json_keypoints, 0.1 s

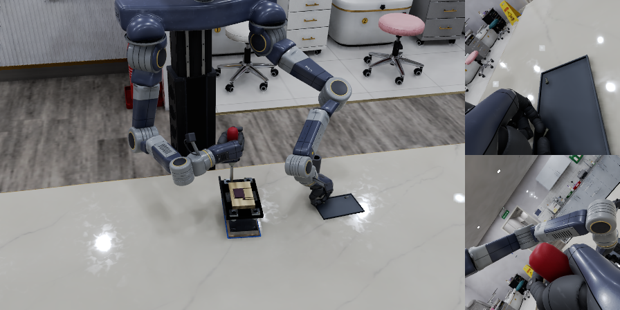R 301 16 248, -77 63 8, 63 77 9, 0, tips 35 62 103, 20 36 71, 6 36 68, -9 32 63, -22 31 60. L 457 261 0, -1 3 -100, 34 -94 -3, 0, tips 17 -36 107, 19 -58 108, 6 -44 74, -10 -40 66, -22 -39 60. Base. Camera 1620 -558 1149, -76 32 -57, 38 93 2
{"right": {"points": [394.1, -59.9, 238.2, 294.9, 7.8, 246.9, 307.6, 23.2, 248.8], "thumb": [35.2, 62.5, 103.0], "index": [19.7, 35.6, 70.8], "middle": [5.7, 36.2, 68.2], "ring": [-9.4, 32.3, 63.0], "little": [-21.6, 31.4, 60.1]}, "left": {"points": [458.5, 257.0, 119.8, 460.4, 251.3, -0.4, 453.6, 270.2, 0.2], "thumb": [17.2, -35.7, 106.5], "index": [18.6, -57.9, 108.1], "middle": [6.1, -43.5, 74.2], "ring": [-10.2, -40.1, 65.7], "little": [-21.7, -38.9, 59.5]}, "base": [0.0, 0.0, 0.000]}

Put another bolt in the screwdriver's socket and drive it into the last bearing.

{"right": {"points": [395.1, -60.2, 230.5, 296.2, 7.6, 242.1, 309.0, 22.9, 243.8], "thumb": [34.0, 64.5, 102.1], "index": [22.4, 45.6, 54.8], "middle": [5.2, 45.1, 56.1], "ring": [-11.0, 43.5, 54.3], "little": [-22.5, 41.4, 48.2]}, "left": {"points": [459.8, 256.4, 118.2, 461.7, 250.5, -2.1, 454.6, 270.0, -1.4], "thumb": [16.7, -34.9, 107.1], "index": [17.9, -58.2, 107.6], "middle": [6.0, -43.5, 74.3], "ring": [-10.3, -40.2, 65.5], "little": [-21.1, -39.1, 58.7]}, "base": [0.0, 0.2, 0.000]}
